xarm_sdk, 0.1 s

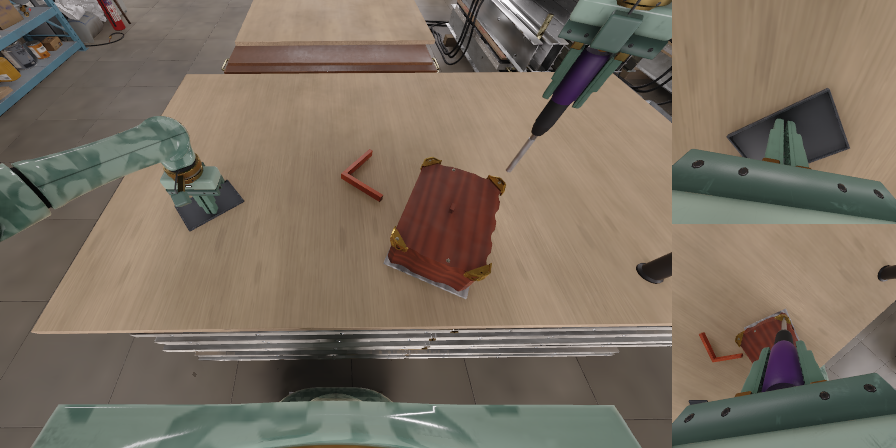R 573 -369 303, 0 0 -100, -61 -79 0, 34. L 563 313 15, 0 0 -100, 1 100 0, 4. Base. Head 0 56. Camera 164 0 535, 56 0 -83, 0 -100 0
right.set_servo_cartesian([572.7, -369.5, 303.2, 179.9, -0.3, -37.5])
right.set_gripper_position(263)
left.set_servo_cartesian([562.7, 313.3, 15.3, -180.0, 0.0, 179.5])
left.set_gripper_position(30)
base.move(0.0, 0.0, 0.0)
head.move(0.0, 56.0)

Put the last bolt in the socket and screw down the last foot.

right.set_servo_cartesian([572.9, -369.3, 304.1, 179.9, -0.3, -37.5])
right.set_gripper_position(189)
left.set_servo_cartesian([565.7, 314.2, 14.4, -180.0, 0.0, 179.6])
left.set_gripper_position(54)
base.move(0.0, 0.1, 0.0)
head.move(0.1, 55.9)
